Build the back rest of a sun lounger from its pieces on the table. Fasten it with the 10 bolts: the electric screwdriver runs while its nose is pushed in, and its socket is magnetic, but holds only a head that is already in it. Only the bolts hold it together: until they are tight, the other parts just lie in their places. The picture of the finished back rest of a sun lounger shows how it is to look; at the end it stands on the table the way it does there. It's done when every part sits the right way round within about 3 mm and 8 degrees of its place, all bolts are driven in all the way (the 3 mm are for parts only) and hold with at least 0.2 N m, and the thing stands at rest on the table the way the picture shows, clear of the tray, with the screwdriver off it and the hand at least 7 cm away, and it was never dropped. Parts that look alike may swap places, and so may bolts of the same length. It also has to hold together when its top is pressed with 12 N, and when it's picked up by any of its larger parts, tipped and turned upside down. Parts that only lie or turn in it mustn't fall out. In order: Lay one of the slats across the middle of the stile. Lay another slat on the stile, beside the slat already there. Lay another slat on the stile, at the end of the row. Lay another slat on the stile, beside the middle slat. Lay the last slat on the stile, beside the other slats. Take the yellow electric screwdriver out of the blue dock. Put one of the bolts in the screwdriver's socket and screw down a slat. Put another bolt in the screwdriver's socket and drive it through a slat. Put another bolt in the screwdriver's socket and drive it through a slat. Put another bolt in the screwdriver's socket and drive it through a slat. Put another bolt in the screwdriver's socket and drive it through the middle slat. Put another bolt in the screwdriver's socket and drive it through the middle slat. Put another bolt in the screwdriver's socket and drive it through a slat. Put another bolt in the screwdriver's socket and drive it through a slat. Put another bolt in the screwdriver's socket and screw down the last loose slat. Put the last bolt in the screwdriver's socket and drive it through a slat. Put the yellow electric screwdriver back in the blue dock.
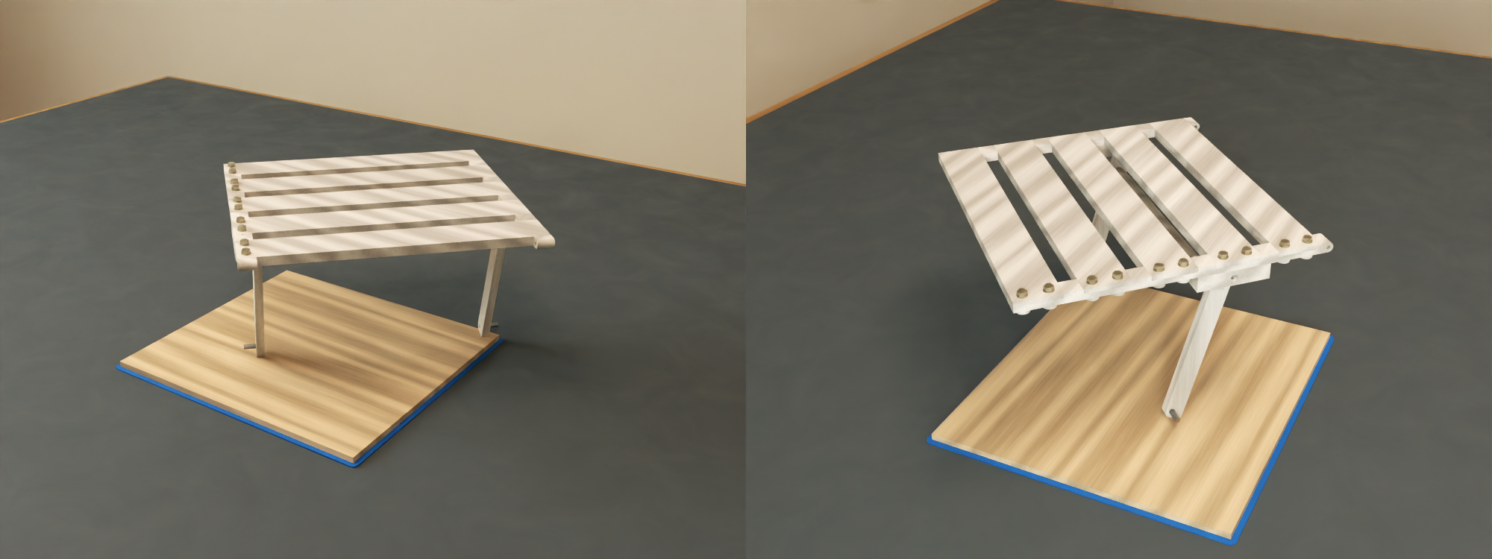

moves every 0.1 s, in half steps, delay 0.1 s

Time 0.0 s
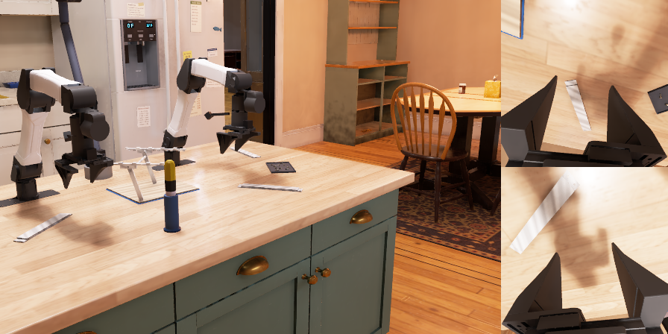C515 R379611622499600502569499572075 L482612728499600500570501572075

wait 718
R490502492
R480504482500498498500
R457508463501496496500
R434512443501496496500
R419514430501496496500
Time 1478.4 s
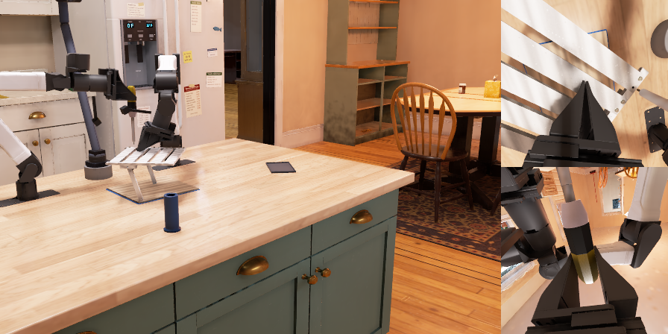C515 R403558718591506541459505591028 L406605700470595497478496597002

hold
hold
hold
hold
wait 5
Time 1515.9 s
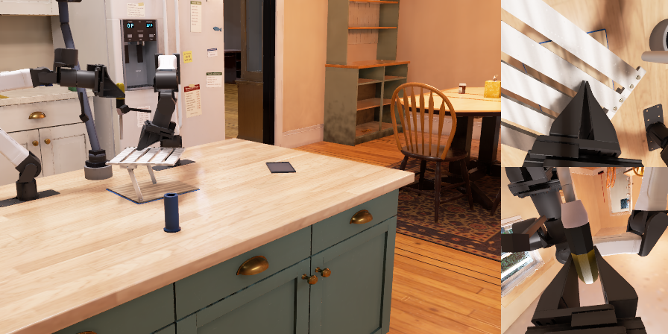C515 R395554707594508533467502594028 L407603700470595497477496597002

R499446387498522490500 L582446498487480487500
R527452385495522487500 L604446497482474484500
R548452385494520483500 L618450494479472480540
R562456386492518481500 L625464499481470480540
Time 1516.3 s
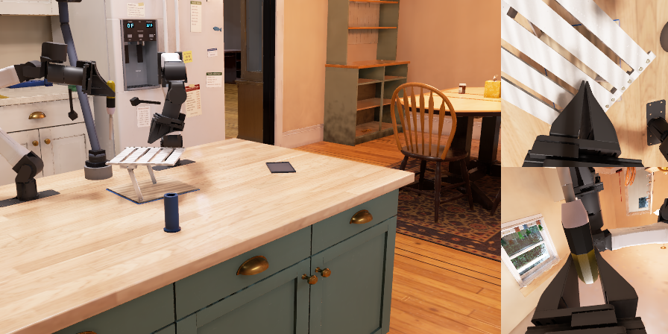C515 R395553685597512519481502598028 L421596699478597487465505594002

R571456388489516480500 L628478502485468481540
R573456389489514480500 L628482504485468481521
R573456389489514480500 L630482504483468479500
R573460389490514482500 L630482502481468480500
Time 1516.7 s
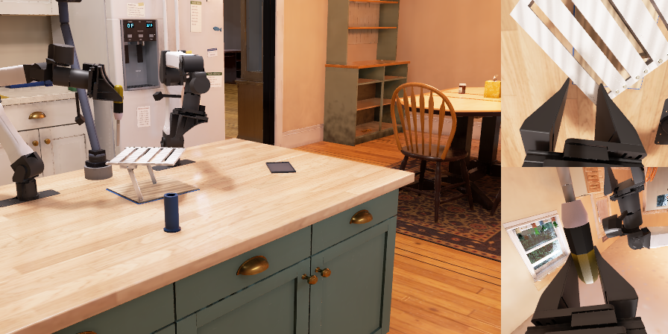C515 R405554669599513510489503599028 L439593699490597478451514586042

R573464389488512482500 L627488500481466480500
R576466393488512482500 L628498502485466481500
R581468394487512480500 L628508504488466482500
R581468396487512480500 L626508504488466484500
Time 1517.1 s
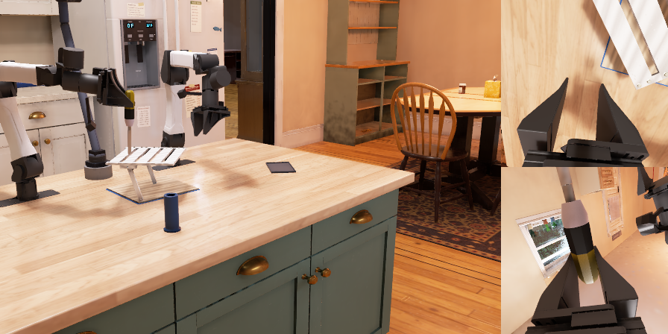C515 R419557648599512501498505600028 L464591699508594467437530571045

R577468395487510480500 L618510504489468486500
R574470391487512480500 L595510505491474488500
R573472387489514480500 L571512505494480491500
R575474389490514482500 L544512502
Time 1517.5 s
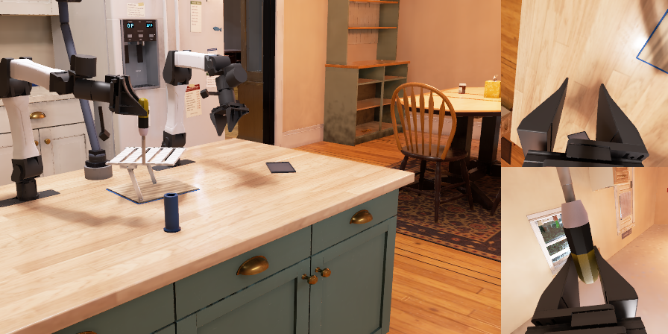C515 R430560633599510494505506600028 L480591699521590463429541558045

R577476388490512482500
R576474393489512480500
R570470402487512480500
R556466422487510480500
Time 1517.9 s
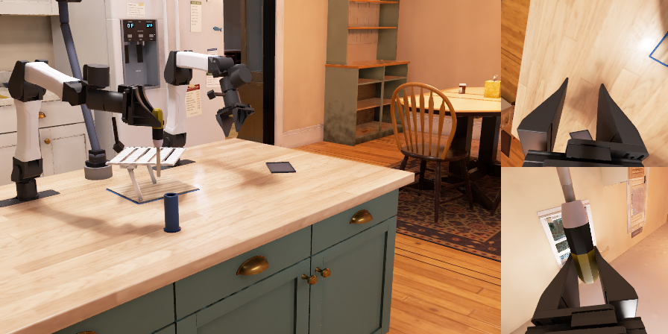C515 R442565615599508487512506599028 L485591700524589463428543555045

R540462442
R522456462490504482500
hold
hold
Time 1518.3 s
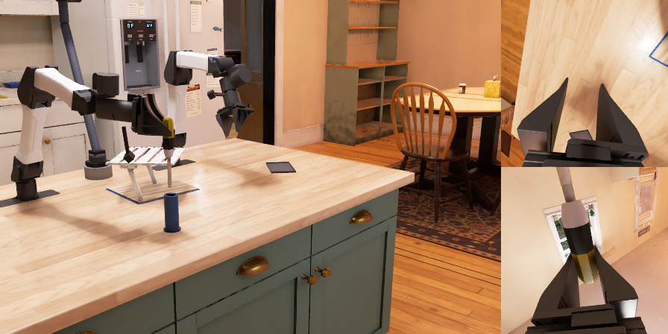C515 R449568605598507483516507598028 L485591700524589463428543555045

R506438490
hold
hold
hold
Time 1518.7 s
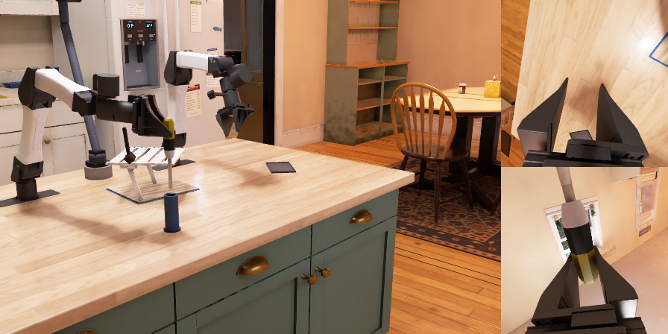C515 R450569605598507483517507598028 L485591700524589463428543555045

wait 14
R505448493
R503458497491500486500
R504472499
R504492501491500488500
R505508503493498489500
R505516505
